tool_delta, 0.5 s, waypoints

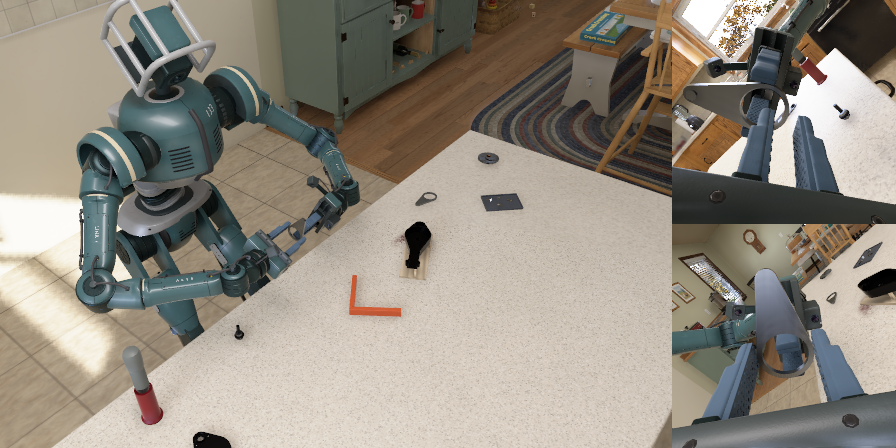R -145 998 1267, 60 1 80, 69 49 -53, 45. L -130 1019 1304, -60 0 -80, -40 86 30, 17. Base. Camera 1199, -2 61 79, 100 4 0

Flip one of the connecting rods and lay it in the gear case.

R500500500500500500490 L502499517500500500500
